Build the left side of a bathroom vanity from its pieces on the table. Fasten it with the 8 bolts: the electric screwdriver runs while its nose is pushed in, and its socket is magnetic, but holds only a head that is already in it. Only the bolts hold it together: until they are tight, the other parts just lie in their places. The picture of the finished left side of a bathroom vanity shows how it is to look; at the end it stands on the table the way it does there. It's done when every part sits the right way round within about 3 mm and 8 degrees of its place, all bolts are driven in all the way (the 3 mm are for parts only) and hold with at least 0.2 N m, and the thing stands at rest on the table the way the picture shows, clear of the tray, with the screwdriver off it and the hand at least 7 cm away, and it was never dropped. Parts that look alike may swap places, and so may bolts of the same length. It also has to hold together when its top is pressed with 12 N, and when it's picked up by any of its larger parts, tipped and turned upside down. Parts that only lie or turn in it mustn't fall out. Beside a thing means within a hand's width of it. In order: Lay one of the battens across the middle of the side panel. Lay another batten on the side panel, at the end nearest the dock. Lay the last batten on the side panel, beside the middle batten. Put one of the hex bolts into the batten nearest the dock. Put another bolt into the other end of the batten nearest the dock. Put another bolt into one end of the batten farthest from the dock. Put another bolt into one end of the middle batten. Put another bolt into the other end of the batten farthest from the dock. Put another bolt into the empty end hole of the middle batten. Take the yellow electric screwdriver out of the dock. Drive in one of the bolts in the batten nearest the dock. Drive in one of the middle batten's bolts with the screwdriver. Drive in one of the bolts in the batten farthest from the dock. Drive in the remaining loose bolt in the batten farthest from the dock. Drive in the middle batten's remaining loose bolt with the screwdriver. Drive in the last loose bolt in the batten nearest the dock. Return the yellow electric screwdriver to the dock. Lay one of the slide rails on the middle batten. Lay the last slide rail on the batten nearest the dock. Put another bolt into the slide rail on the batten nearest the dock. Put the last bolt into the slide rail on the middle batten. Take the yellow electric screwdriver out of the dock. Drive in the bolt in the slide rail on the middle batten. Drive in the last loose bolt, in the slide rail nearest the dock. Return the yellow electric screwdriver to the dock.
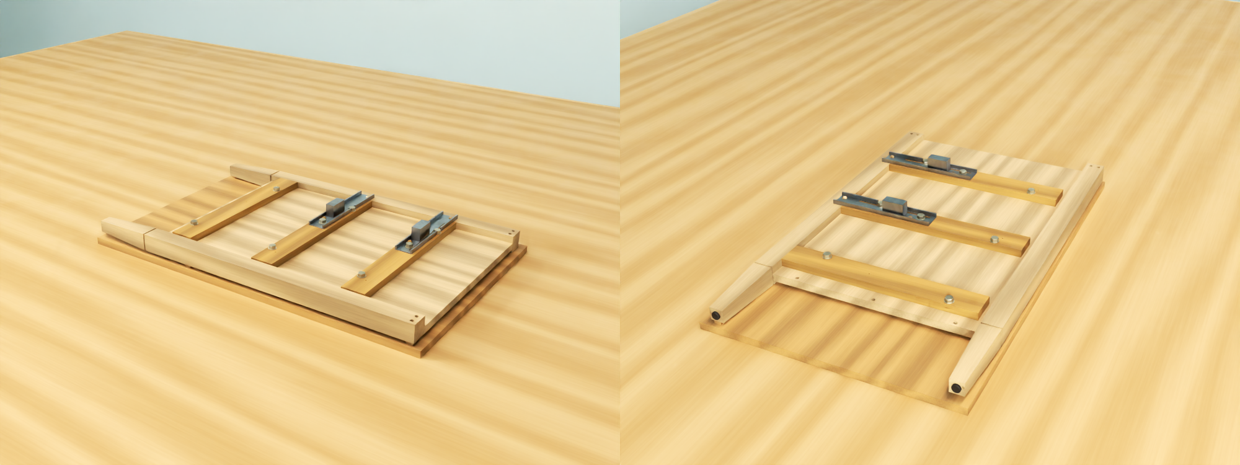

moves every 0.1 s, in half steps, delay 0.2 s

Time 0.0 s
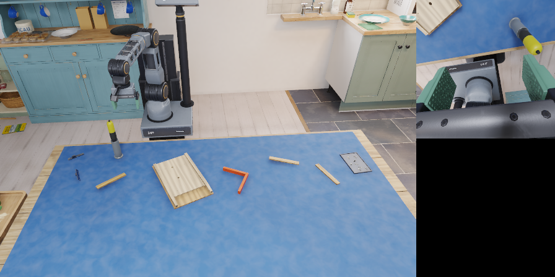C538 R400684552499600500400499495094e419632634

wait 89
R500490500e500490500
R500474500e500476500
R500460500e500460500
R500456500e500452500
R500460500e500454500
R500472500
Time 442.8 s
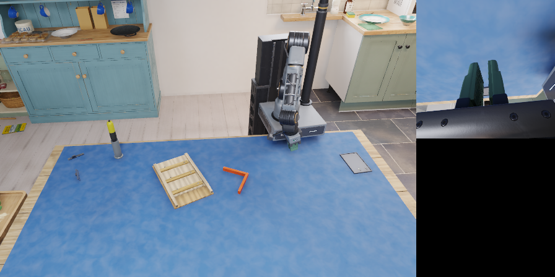C538 R595740541525597504486500599011e598625587

R501500498 B445503453
R510500497502498501500 B453502461
R519500495502494501500 B463501471
R526500493500492500500 B476501481
R529500492500492500500
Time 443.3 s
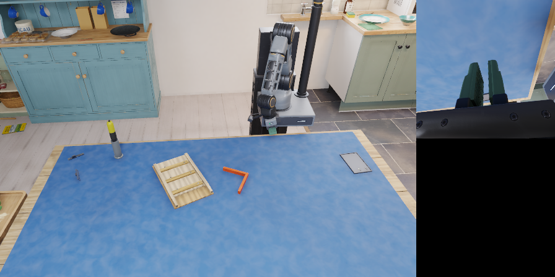C538 R579740573525597500504500600011e588625619

R527502491500492500500 B499500496
R521502493500494500500 B501500492
R504500501500498500500 B500500482
R489498504500504500500 B500500474
R482500504500506500500 B500500468
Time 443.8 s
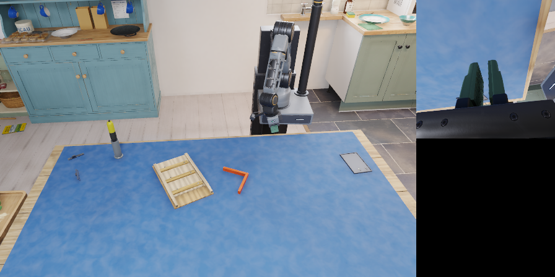C538 R582740576525597500501500600011e589625625

R481500505500506500500 B500500462
R481500505500506500500 B500500455
R482500506500506500500 B500500449
R482500506500506500500 B500500444
R485500506500506500500 B500500439
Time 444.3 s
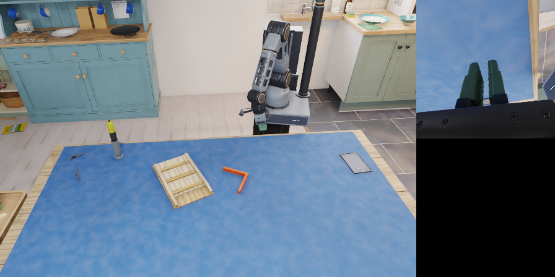C538 R566740581524597495520500598011e583625627

R487500507 B500500435
R487500507500504500500 B500500430
R488500509500504500500 B500501426
R489500507500506500500 B500501422
R492500507 B500501419
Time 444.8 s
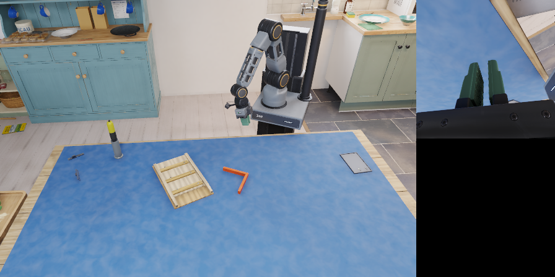C538 R546740593523597489543500590011e574625633

R492500507500504500500 B500501416
R494500508 B500501415
R495500506 B501501414
B501501413
R499500502500502500500 B500501412
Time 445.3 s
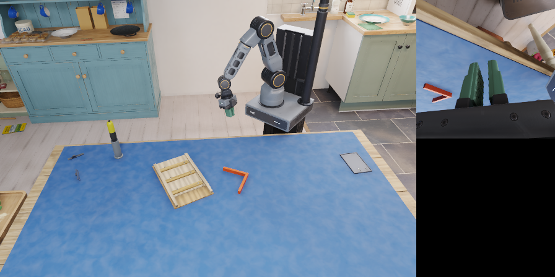C538 R524740617517597482573500568011e565625643

B500501412
B500501414
B501501416
R500500497500498500500 B501501418
R499500494 B500501420
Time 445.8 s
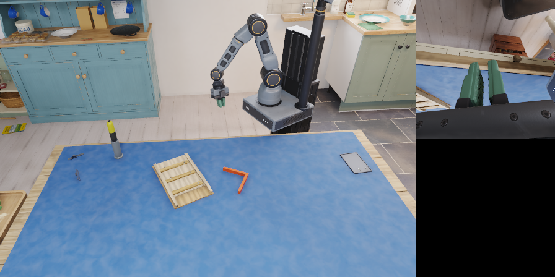C538 R513740643511597477591500541011e560625655

R501500493500498500500 B500501424
R502500491502498501500 B501501428
R501500488500496500500 B501501434
R501500486500496500500 B500501437
R500500487500496500500 B500501443
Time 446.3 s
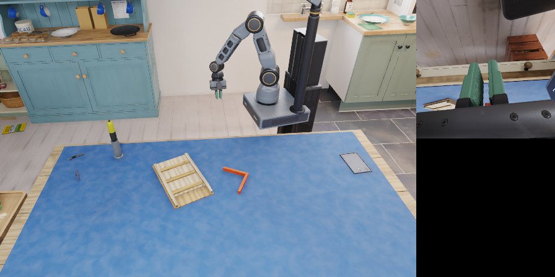C538 R510740666504597476599500516011e559625666

R498500486500496500500 B501501449
R498500483500494500500 B501501455
R498500483500494500500 B501501461
R498498483500494500500 B500501467
R496500482500494500500 B500501474
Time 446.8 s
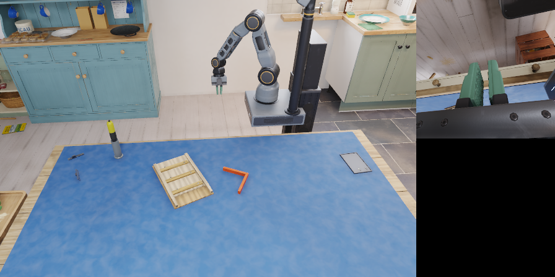C538 R512740679501597475600500501011e560625673

R498500480500494500500 B501501481
R498500480500494500500 B501501489
R496500479500494500500
R498500480500494500500 B503501501
R498500483500494500500 B509501505
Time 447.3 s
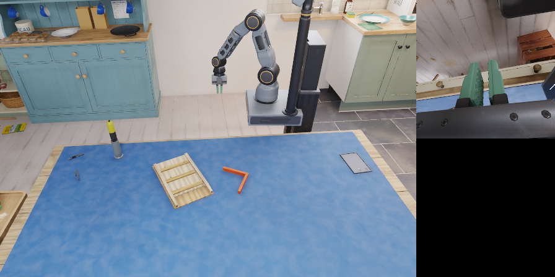C538 R512740681500597475600500499011e561625675

R496500486500494500500 B517501506
R496500492 B523501505
B529501505
B535501506
B542500507
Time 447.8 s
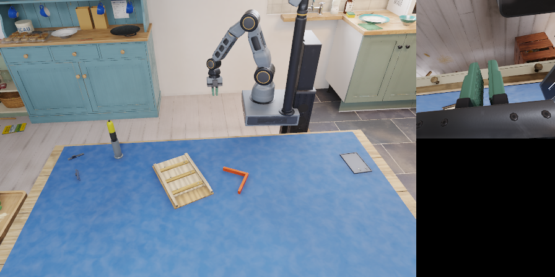C538 R505740675502597476600500507011e554625672

R498500499 B547500510
R498500496498498499500 B552500514
R499500492500496500500 B556500518
R499500492500496500500 B561500520
R499500494 B565500523
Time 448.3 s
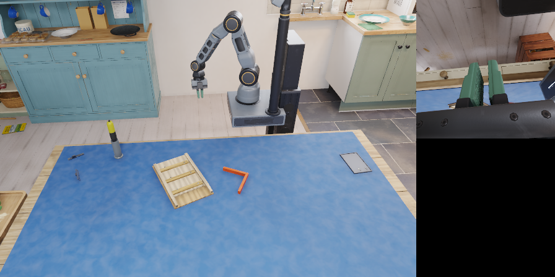C538 R479740667504597475599500515011e530625669

R499500494500498500500 B568500525
R499502494 B570501527
R501500493500498500500 B573501531
R501500493500496500500 B574501531
B574501531
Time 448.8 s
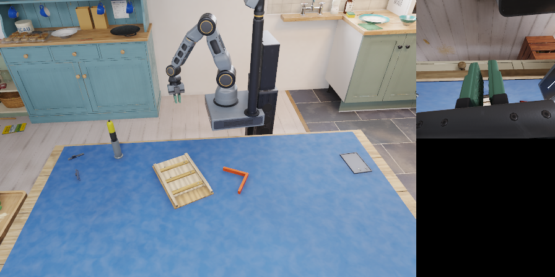C538 R447740655506597476597500526011e495625661

R501500498 B574501533
R500500497 B574501533
B573501533
R501500498 B571502533
B569502532
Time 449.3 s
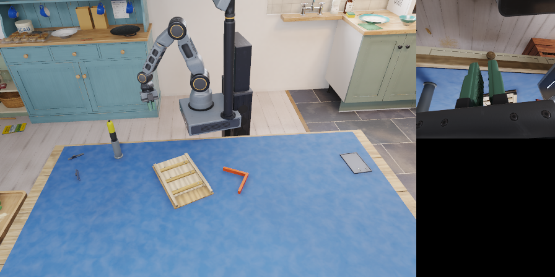C538 R406740634510597477592500539011e457625648

B566501529
R499500504500502500500 B563501526
B558501526
B554501525
R500498503 B549501522
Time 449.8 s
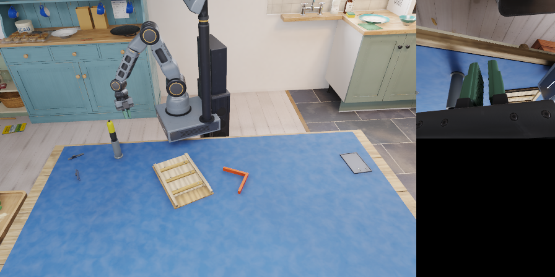C538 R375740613512597478588500548011e423625633

R499498504500502500500 B544501519
R498500506 B538501516
R498500509500504500500 B532500513
R497500508 B525500510
R499498507500502500500 B518500508
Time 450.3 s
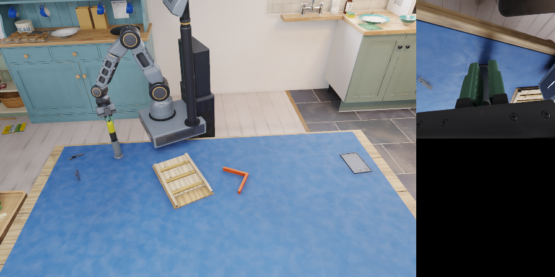C538 R355740599514597479584500554011e401625620

R499500507500502500500 B512500507
R499500507
R498500506500502500500
R498498506500502500500
R498500503500502500500
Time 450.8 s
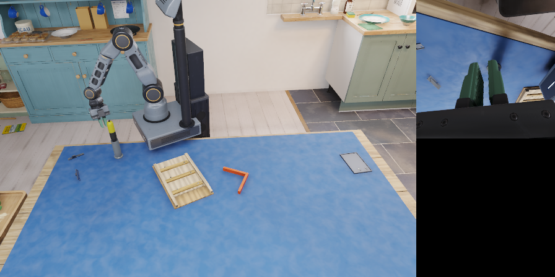C538 R349740596514597479585499553011e393625616

R498500503
hold
hold
hold
hold
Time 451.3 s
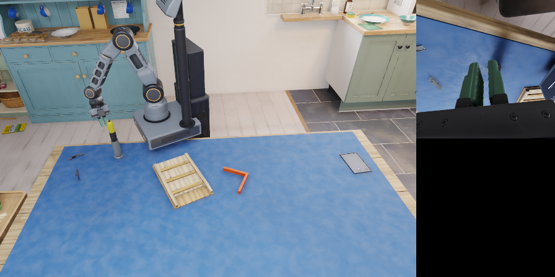C538 R349740597513597479585500553011e393625617

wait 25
R501488498500498500500
R504474495500496500540
R510460490500490500540
R518448484498482499540
R528438474498472499540
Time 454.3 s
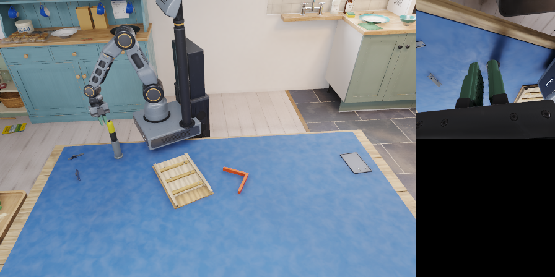C538 R349737596514597479584500554011e396624617

R534432463498464499540
R540430455498456499540
R544432451500452497540
R548432452498450496540
R547434453498448496535
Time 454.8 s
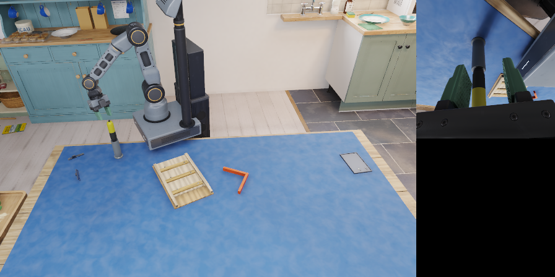C538 R358719587520597484563500577050e410621618

R548442456498448496500
R549452454498450496500
R547460453498454496500
R543468455500458497500
R537480460500464497500
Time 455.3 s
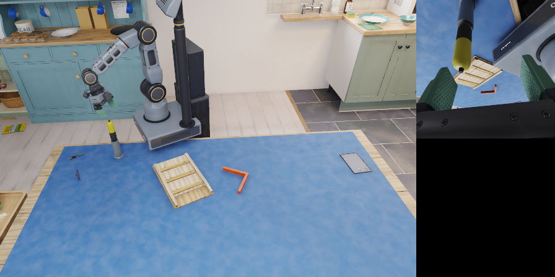C538 R370704575528596495522499597090e419621621

R530492468500470497500
R520504478500480497500
R510512487498490499500
R504512495498496499500
hold
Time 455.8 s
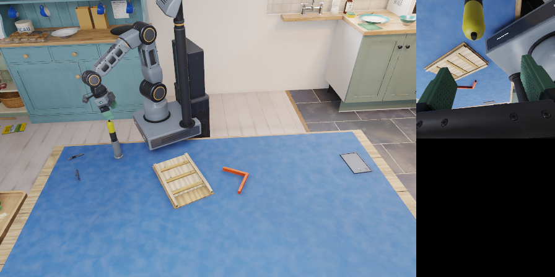C538 R378701566530596503496499600090e418621621

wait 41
R500500500500500500466
R491508498
R481516495499500502500
R471530495
R467542494500500500500
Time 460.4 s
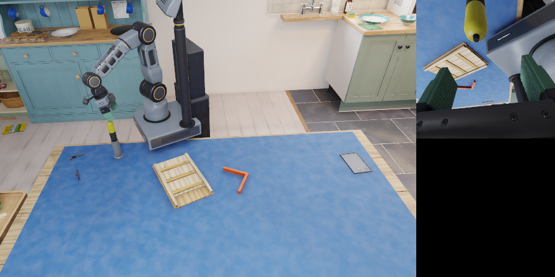C538 R377703566530595502495499600087e417621619

R472554496501500498500
R488560499
R500556503
R503546502
R502536501
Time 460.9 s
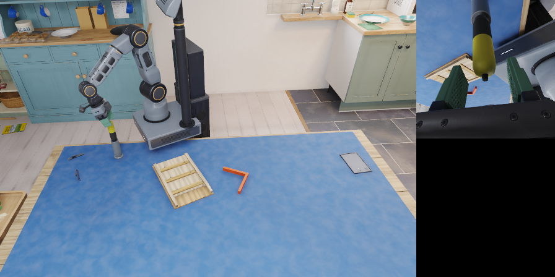C538 R371715565530595502495499600056e409622612

R501526498
R500516497
hold
hold
R500498500500500500460
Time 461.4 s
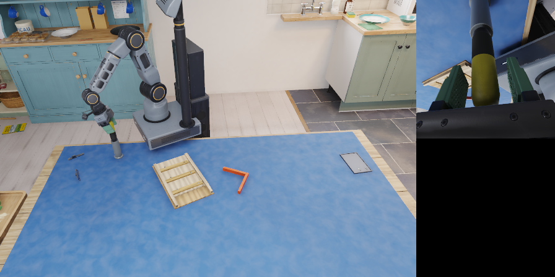C538 R371724565530595502495499600056e405623608

R500498500500500500460
R500500500500500500460
hold
R499500502500500500460
R499500502500500500460
R500500500500500500465
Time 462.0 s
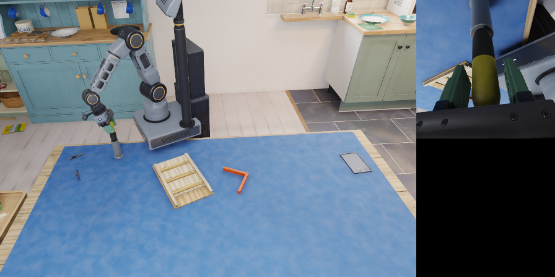C538 R371724565530595502495499600044e405623608

hold
hold
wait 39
R499490502
R500476503
R502458501
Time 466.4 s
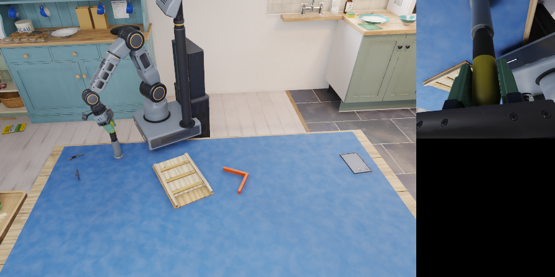C538 R371724565530595502495500600033e405623608

R502440497
R501424496
R501412498
R500404500
R497400500
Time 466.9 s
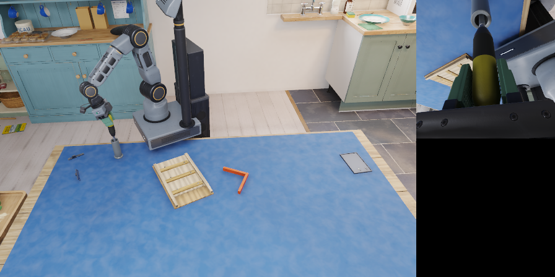C538 R372711564530595502495499600032e410622613

R519420495500494500500
R555452485501484498500
R584480477500478497500
R595498476500476497500
R599508478500476497500
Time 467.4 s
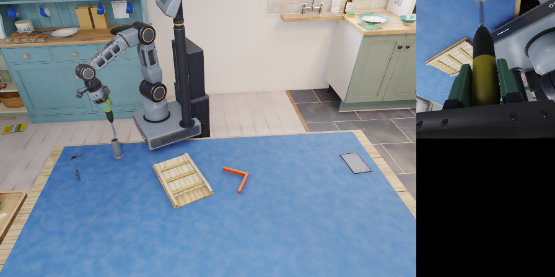C538 R377690563530595504490499599032e418621620

R601508478500474497500
R600510477500476497500
R597516477500476497500
R595518476500476497500
R597518477500476497500
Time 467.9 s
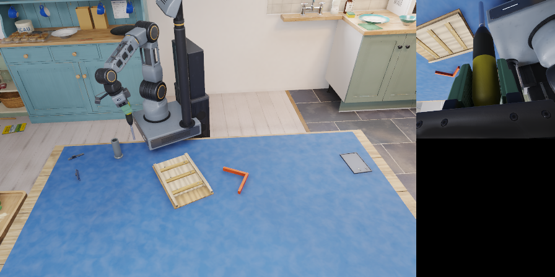C538 R402692556529595511468499595032e421621625

R597518477498476499500
R594518478498476499500
R594522478500476500500
R597526480500478500500
R593528482498478499500
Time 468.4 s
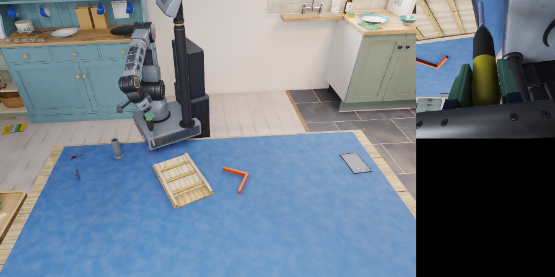C538 R428697550526595517447499585032e419621621

R584528485498480499500
R574528484498482499500
R567526486497484500500
R557522489497486500500
R545520492500490500500
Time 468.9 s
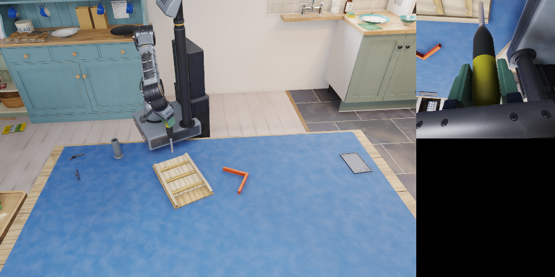C538 R450704545522595521432499573032e421622610

R529518495500494500500
R514516498
R504512501
hold
hold
